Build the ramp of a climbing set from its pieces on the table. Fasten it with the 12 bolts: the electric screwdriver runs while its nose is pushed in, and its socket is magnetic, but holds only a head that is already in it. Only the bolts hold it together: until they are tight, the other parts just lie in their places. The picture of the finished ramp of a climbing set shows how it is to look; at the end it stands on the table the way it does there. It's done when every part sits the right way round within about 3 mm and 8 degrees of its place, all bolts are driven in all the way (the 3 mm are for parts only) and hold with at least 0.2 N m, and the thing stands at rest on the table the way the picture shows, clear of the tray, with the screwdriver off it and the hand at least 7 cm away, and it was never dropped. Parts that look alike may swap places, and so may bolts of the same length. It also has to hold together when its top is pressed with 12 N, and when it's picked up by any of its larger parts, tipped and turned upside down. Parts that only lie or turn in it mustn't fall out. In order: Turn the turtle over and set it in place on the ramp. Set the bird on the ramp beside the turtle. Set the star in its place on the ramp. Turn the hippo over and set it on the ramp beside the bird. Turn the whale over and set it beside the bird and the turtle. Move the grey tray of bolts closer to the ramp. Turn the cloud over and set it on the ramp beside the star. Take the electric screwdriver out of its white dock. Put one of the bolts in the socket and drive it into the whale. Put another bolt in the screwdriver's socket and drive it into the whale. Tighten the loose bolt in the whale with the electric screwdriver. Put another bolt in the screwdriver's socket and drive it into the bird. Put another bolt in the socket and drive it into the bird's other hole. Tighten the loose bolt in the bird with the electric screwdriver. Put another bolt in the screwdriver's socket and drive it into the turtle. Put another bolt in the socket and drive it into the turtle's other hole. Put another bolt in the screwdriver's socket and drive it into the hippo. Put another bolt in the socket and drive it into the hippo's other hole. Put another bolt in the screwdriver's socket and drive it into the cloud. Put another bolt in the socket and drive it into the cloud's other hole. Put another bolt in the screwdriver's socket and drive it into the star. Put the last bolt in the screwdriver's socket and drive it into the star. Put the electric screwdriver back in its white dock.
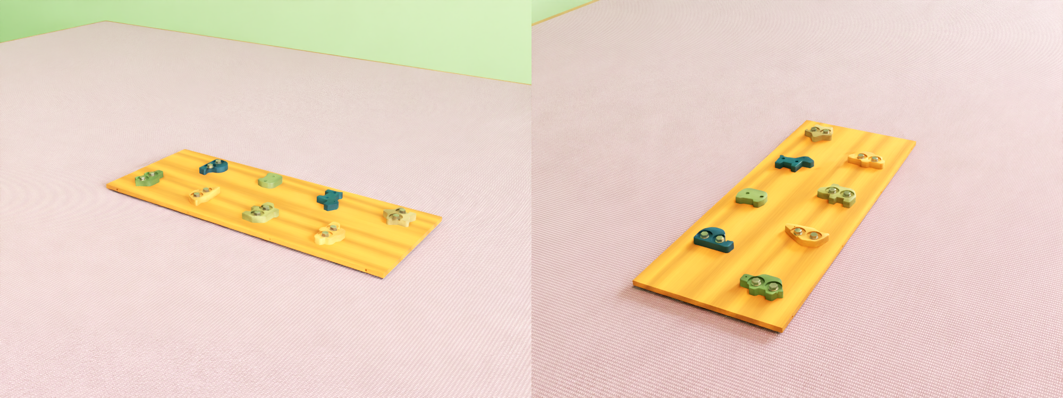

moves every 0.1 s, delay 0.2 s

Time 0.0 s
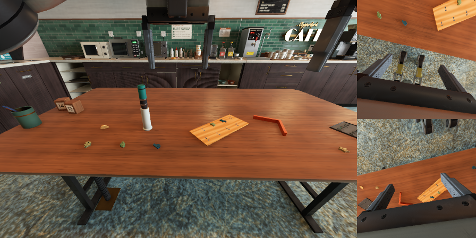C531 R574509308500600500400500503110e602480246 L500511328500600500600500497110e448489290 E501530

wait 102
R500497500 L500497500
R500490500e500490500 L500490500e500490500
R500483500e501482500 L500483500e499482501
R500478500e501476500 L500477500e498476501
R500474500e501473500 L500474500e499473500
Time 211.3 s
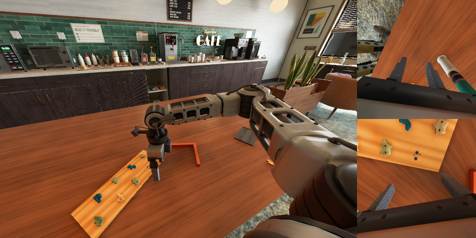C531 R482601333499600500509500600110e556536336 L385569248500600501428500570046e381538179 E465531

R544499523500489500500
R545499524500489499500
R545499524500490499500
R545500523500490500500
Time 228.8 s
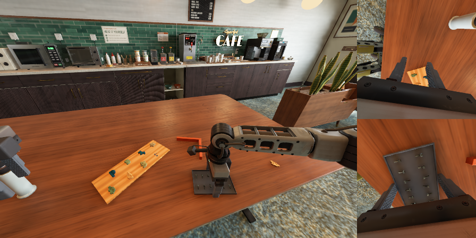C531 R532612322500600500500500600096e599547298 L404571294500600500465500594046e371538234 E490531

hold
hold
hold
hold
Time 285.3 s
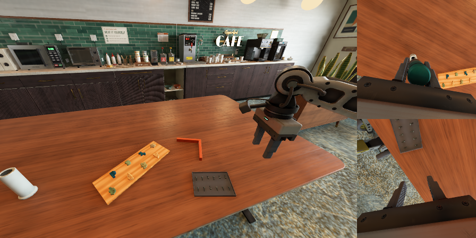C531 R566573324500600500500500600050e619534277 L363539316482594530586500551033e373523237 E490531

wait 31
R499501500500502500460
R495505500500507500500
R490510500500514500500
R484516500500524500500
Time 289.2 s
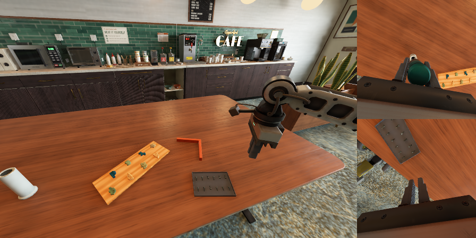C531 R559580324500600500535500594009e616536282 L363539316482594530586500551033e373523237 E490531

R474524501501539500500e486505517
R475524501500539500500
R476524501500540500500
R477524499500539501500
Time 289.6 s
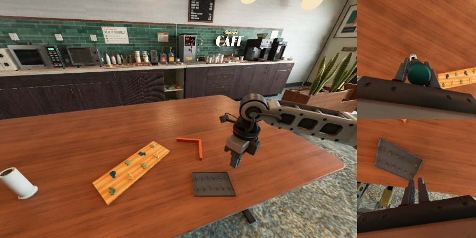C531 R547591324501600500582500558009e610539289 L363538316482594530586500551033e373523237 E490531

R480522499500535501500
R485521500500523500500
R490519501501512500500
R496517500
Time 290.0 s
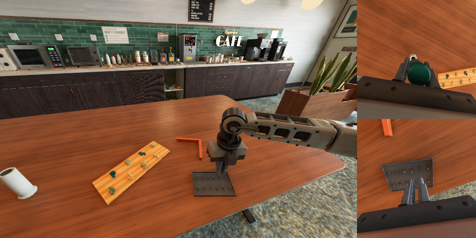C531 R537601324500600499600500504009e604544296 L363538316482594530586500551033e373523237 E490531

R500514499
R501507499
hold
R500500500
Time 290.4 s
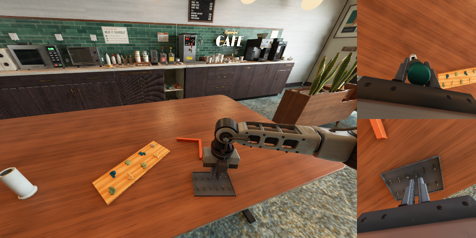C531 R535609324500600500600500493009e601547297 L363538316482594530586500551033e373523237 E490531

hold
hold
hold
hold
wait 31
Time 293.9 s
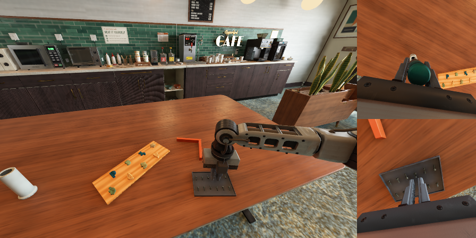C531 R535610324500600500600500493009e601547297 L363538316482594530586500551033e373523237 E490531

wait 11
R500504501500502500500
R500508502500503500500
R500510501500502500500
R500509501
R500506500
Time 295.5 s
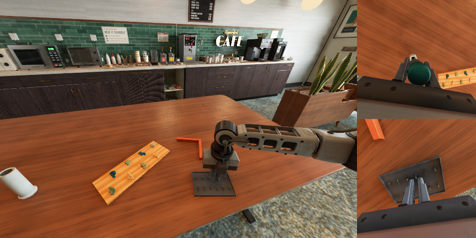C531 R535611325500600500600500491009e601548297 L363538316482594530586500551033e373523237 E490531

R500503500
R500502500
R500502500500500500497
hold
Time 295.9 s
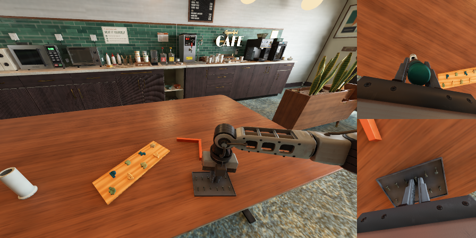C531 R535614325500600500600500490009e601549297 L363538316482594530586500551033e373523237 E490531

R500502499500500500497
hold
hold
R500502500500500500508
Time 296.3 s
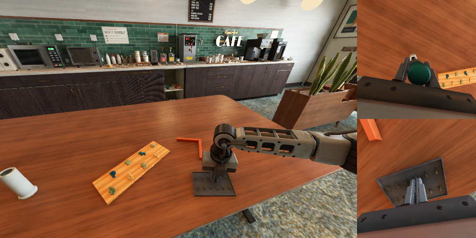C531 R535614325500600500600500490002e601549297 L363538316482594530586500551033e373523237 E490531

hold
hold
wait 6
R500502500500500500508e500516495
hold
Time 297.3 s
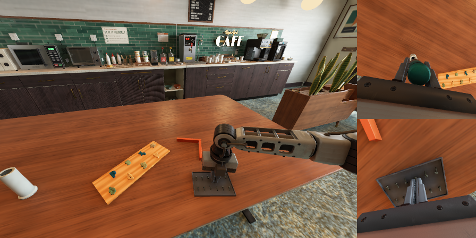C531 R535614325500600500600500490002e601549297 L363538316482594530586500551033e373523237 E490531

hold
hold
hold
L501499500
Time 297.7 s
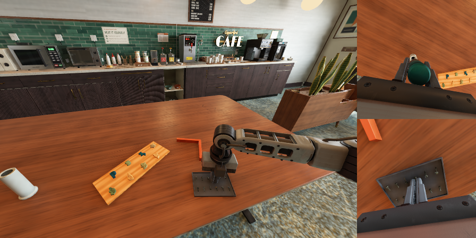C531 R535614325500600500600500490003e601554296 L363539316482594530586500551033e373523237 E490531

R501497500 L506499501
R501491500 L513500503
R498483500498493504500 L525501505
R495479499495484510500 L536502506
R488481501494477515500 L544503507
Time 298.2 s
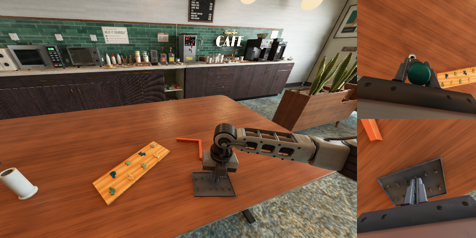C531 R535613325500600500600500490003e601553296 L366539317482594530586500551033e373523237 E490531

R479486503494472519500 L547504507
R471491504496470521500 L548504508
R467492506498470523500 L548503509
R466493506500471525500 L549502510
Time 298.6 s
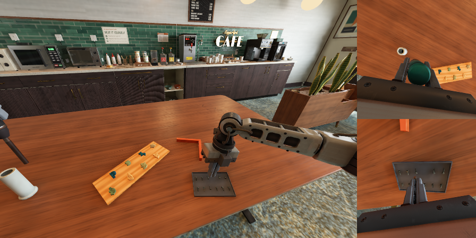C531 R529605325481597489595521522003e602552295 L384541320482594530586500551033e375522242 E490531

R466494506502472526500 L549502510
R465494506504474527500 L549502510501501500500e514491524
R465493507506475528500 L548503509
R466493506508476529500 L547503509
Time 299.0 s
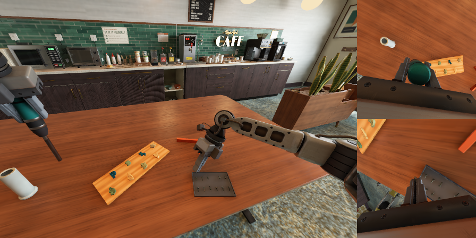C531 R514602328455585473563551558003e596557298 L406542324482594530586500551033e379520253 E490531

R466493506510478530500 L548503510
R466492507511481531500 L549503510
R466492508512483531500 L549503510e527487526
R466492508514485532500 L548503510e530482522
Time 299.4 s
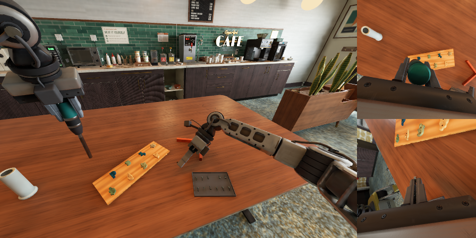C531 R499598331434564461511560579003e586565301 L427544328482594530586500550033e388516264 E490531

R467492508515487533500 L548503509
R468492508516489533500 L547503508501500500500
R469491507516492533500 L544502508
R471493503513495527500 L533501506
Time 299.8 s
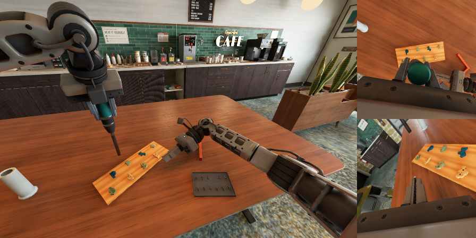C531 R484595335419536453466537586003e571574302 L449545333482594530586500550033e401511276 E490531

R474496499509497518500 L522501503
R479498496505499509500 L511501501
R485500495502500503500
R492501496
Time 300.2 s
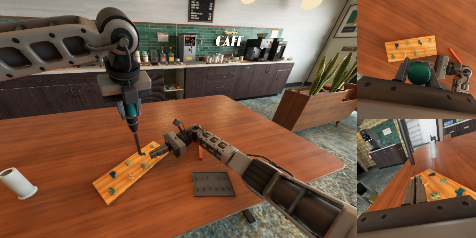C531 R471592336414511450450503587003e555577302 L464547335482593531586500551033e413509282 E490531

hold
hold
hold
hold
